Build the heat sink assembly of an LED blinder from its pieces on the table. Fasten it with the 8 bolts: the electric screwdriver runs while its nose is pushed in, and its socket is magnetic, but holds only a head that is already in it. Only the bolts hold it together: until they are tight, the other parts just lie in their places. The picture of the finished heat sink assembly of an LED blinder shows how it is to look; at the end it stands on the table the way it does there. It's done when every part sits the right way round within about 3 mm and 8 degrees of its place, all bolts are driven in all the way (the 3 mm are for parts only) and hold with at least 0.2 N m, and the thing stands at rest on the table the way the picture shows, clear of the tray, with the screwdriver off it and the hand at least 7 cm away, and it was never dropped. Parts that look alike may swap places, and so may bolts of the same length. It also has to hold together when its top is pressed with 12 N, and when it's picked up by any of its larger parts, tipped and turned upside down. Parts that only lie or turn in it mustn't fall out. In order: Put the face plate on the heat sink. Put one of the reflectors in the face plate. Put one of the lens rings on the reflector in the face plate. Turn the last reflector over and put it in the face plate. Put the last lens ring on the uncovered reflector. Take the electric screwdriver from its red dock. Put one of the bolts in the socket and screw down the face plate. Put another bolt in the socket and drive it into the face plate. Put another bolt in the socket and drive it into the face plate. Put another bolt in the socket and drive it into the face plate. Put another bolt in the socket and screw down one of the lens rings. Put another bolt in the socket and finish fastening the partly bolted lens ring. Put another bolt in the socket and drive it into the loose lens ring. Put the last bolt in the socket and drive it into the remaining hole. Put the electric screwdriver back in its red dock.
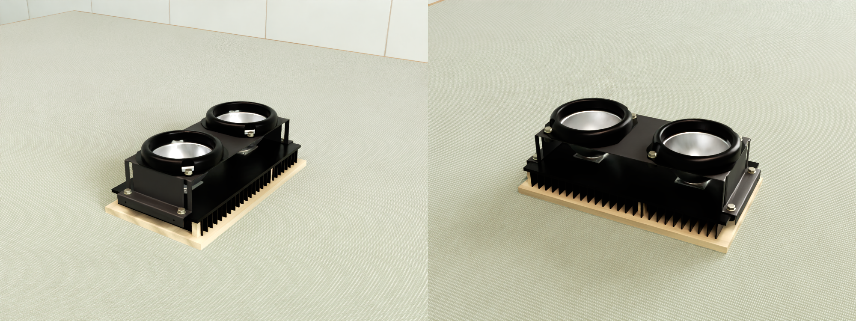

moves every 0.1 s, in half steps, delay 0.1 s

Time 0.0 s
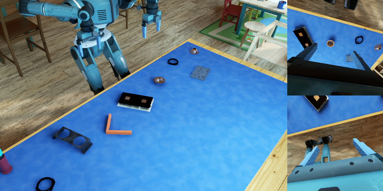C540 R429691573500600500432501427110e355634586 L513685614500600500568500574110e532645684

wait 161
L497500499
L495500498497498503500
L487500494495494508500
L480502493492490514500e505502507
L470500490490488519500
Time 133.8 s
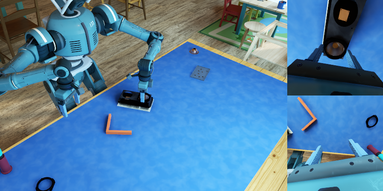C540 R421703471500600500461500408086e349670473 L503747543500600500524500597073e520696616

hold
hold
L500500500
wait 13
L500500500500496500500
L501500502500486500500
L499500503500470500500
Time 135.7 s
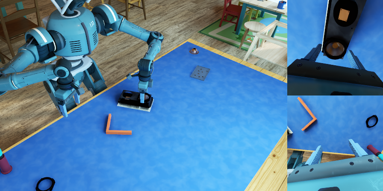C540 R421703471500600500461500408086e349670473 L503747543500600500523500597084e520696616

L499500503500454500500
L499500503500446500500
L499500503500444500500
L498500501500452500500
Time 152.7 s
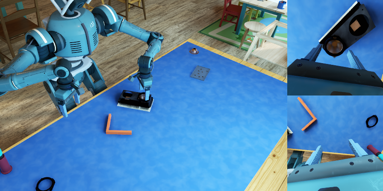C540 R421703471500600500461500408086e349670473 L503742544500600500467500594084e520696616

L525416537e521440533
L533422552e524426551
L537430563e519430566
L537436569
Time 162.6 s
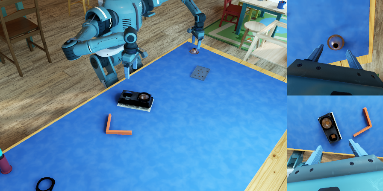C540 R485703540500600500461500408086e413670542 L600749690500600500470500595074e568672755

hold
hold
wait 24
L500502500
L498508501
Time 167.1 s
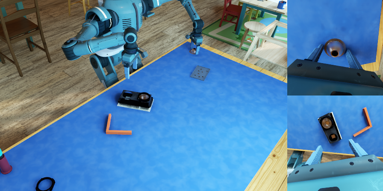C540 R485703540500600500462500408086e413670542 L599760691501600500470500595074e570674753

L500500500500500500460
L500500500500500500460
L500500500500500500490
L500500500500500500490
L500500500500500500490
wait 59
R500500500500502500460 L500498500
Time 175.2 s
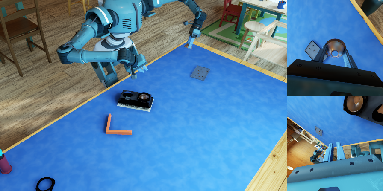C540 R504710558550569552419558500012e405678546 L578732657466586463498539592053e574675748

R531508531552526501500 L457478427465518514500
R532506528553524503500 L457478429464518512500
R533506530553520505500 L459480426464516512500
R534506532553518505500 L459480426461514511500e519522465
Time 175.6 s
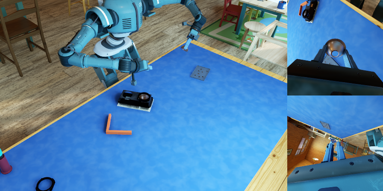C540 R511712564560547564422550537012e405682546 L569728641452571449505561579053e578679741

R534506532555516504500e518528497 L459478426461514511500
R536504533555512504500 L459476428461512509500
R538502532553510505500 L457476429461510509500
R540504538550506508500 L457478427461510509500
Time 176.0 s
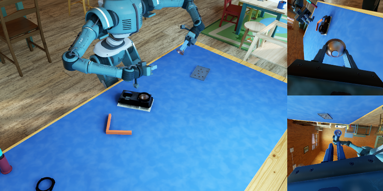C540 R519713571567523571426527561012e409689546 L560723625441551437507581559053e582684733

R544502543545504506500 L456480425461508509500
R546502547536502503500 L459480426458506508500
R543502544520502503500 L460478430458506508500
R535502536 L461478432460504507500
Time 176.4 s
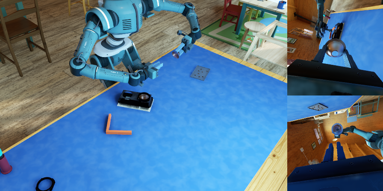C540 R528713580569502573427502568012e417698546 L551719609435528430505594533053e583695723

R524500523 L463482437464502505500e473578446
R513498512 L468486446468502506500
R506498504 L479492463478500504500e471558464
L489496476488500502500
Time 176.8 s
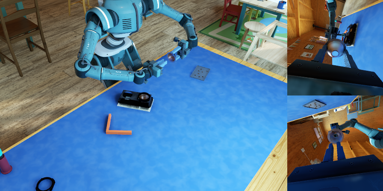C540 R533713585569500572428500569012e422700546 L543714596432505427501600506053e578710712

L496498491494500500500
hold
hold
hold
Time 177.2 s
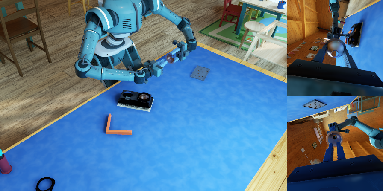C540 R534713585569500572428500569012e422700546 L542714593432500427500600500053e576715709

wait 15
R504500505
R511500511
R519500521499500498500
R525500525
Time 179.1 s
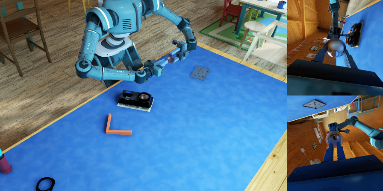C540 R535713587569500572428500569012e423701546 L542714593432500427500600500053e576714709

R528500528
R530500527
R524502523
R515502516
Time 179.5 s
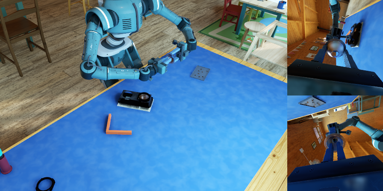C540 R541713593569500572428501569012e429703547 L542714593432500427500600500053e576714709

R507500508
R501500504500500500517
R500500500
hold
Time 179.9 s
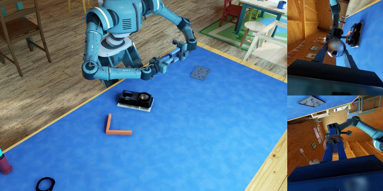C540 R542714594569500572428501569021e431704547 L542714593432500427500600500053e576714709

hold
L500500500
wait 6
L500500500500498500517
hold
hold
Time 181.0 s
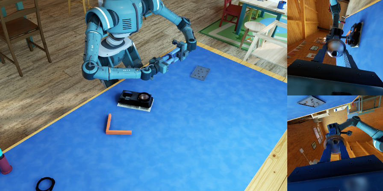C540 R542714594569500572428501569026e431704547 L542714593432500426500600500058e576714709

hold
L500500500
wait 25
L501500502
L504500505
L511500513
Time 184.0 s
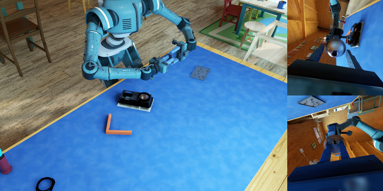C540 R542713594569500572428501569026e431704547 L542714593432500426500600500070e576714709

L523500526
R499500498 L533500536504502499500e495498532
R496500495 L541504544512502491500
R489500487 L540510542521500481500
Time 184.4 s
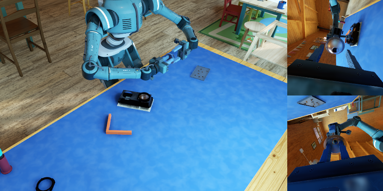C540 R542713594569500573427501569026e431704547 L546714598432501427500600501070e576714713

R476500477 L533510535531500469500
R462500463497500499500 L526510529541500461500
R441502448494500496500e445476496 L526508529544500459500
R427502438489500494500 L527506532544500459500
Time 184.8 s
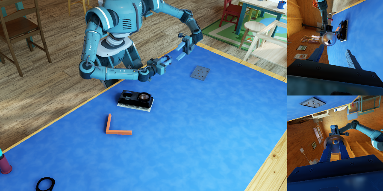C540 R537714589569500572428501569026e426702547 L554716606435530430520596522070e581701719

R419502439484500493500 L529504536542500460500
R419502445481498495500 L532502539542500460500
R420504449475498497500 L536498544541500463500
R423506450471498498500 L540494547539500463500
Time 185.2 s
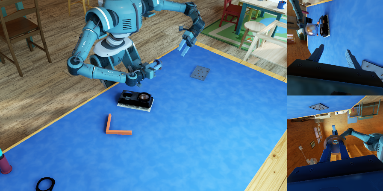C540 R521714577569505572428511568026e411695547 L560717614450566445545575549070e586688718

R426510451467496502500 L542490553539500463500
R429516455464494505500 L544486554538500466500
R434520457459494511500 L548480557535502469500
R437524460456494515500 L549478560533502470500e503458497
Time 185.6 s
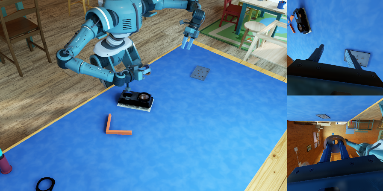C540 R505716567567523570426526562026e399686550 L569715624471590467561544566070e588680716

R443528462454492520500 L549472565530500473500
R446532465454492524500 L549468567527500475500
R452534471454492531500e483488506 L551468570524502478500
R458530473453492533500 L551462572520502484500e493474531
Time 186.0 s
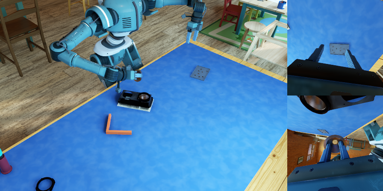C540 R493722559559553561419534548026e393677552 L580709638490599488567516573070e588672717

R463530476452492536500e499496498 L547462567515500488500
R466530479452492538500 L541464557510500492500e491478531
R469534482454494541500e519516488 L528480539
R476528481454496541500 L517484521501500497500e495488515
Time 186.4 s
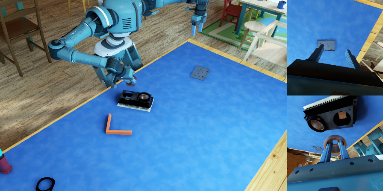C540 R484729554538583540409525533026e392675552 L590702652499600499568501573070e586669724

R478532483454498541500e541524478 L506498510502500499500
R485524482457498538500 Le499492503
R489526487467498532500e546524480
R495522491476498522500
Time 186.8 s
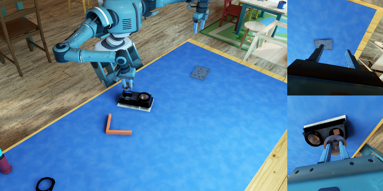C540 R480734550510599511404507525026e400678548 L592700655500600500568500573070e586669725

R495522498487500511500
R498514501
hold
hold
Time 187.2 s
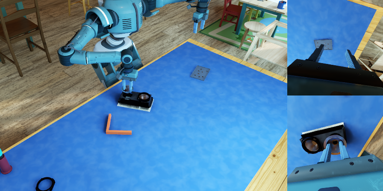C540 R479738549500600500403500525026e405681546 L592700655500600500568500573070e586668725

hold
hold
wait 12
R499504498
R499508498
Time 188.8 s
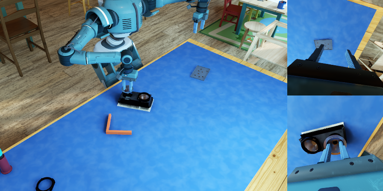C540 R479738549500600500403500525026e405681546 L592700655500600500568500573070e586668725

R500518500
R500524500
R498528501
R499528503
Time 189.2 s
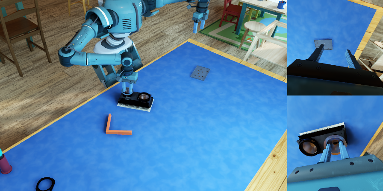C540 R479742549500600500403500525026e405682546 L592700655500600500568500573070e586668725

R501524502
R500516500
hold
hold
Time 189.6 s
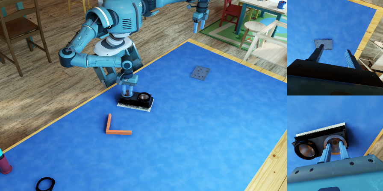C540 R479747549500600500403500525026e405683546 L592700655500600500568500573070e586668725

hold
R500500500
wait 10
R500504500 L500504500
R500510500 L500510500
R500514500e500514500 L500514500
L500510500
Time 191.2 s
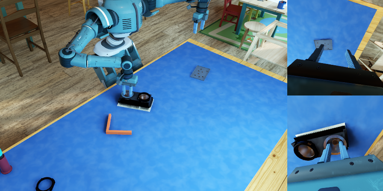C540 R479748549500600500403500525026e405684546 L592701655500600500568500573070e586669726

hold
hold
hold
hold
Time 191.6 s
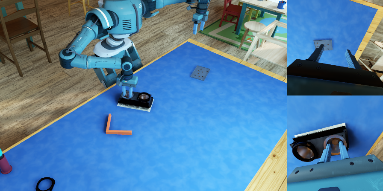C540 R479749549500600500403500525026e405685546 L592702655500600500568500573070e586670725

hold
hold
hold
R500502500
L500502500
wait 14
R500502500500500500490
R500502500500500500490
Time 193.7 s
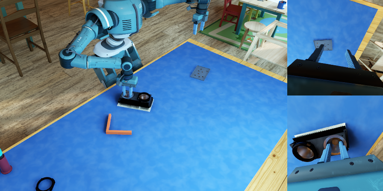C540 R479749549500600500403500525026e405685546 L592702655500600500568500573070e586670726

R500502500500500500490
R500502500500500500495
hold
R500500500
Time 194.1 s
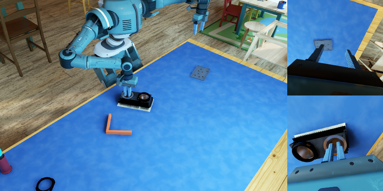C540 R479749549500600500403500525012e405685546 L592702655500600500568500573070e586670726

hold
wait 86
R500494500
R500488500
R500470500
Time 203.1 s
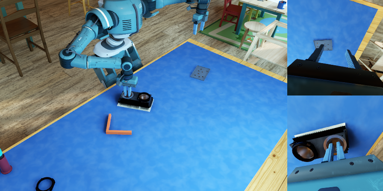C540 R479748549500600500403500525012e405685546 L592702655500600500568500573070e586670726

R500452500
R503430497
R505412492
R509402486
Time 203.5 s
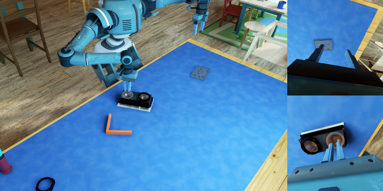C540 R479737549500600500403500525012e404683546 L592702655500600500568500573070e586670725

R512398482
R515400479
R519402478
R519410478
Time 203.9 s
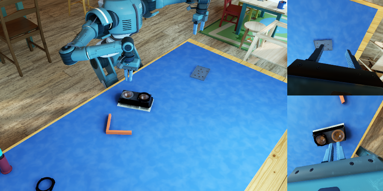C540 R481718545500600500403500525012e408678544 L592702655500600500568500573070e586670725

R515422479e532472490
R511444485
R507466491e511476496
R505486496
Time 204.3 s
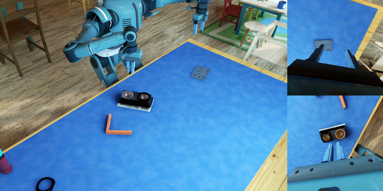C540 R485701541500600500403500524012e415673542 L592702655500600500568500573070e586669726

R501494497
hold
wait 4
B500498500
B500495500
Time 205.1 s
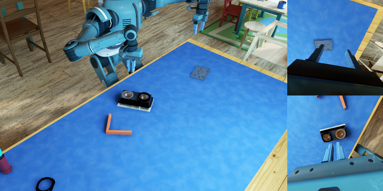C540 R485700541500600500403500525012e415672542 L592702655500600500568500573070e586669726

B500492500
B500488500
B500485500
B500482500
